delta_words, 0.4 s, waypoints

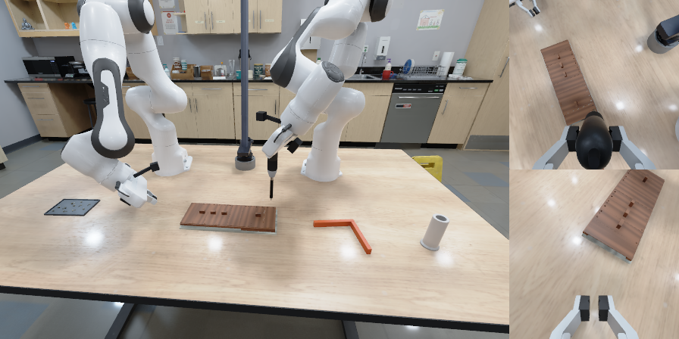R -346 454 664, 64 75 15, 40 -17 -90, 9. L 55 293 687, -47 84 26, 48 0 88, 33. Camera 532, -1 46 89, 100 1 0

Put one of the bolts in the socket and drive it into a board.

R left 100 down 10 tipnear 7 ccw 12 tipleft 14 open 1 L right 8 down 22 cw 1 close 32
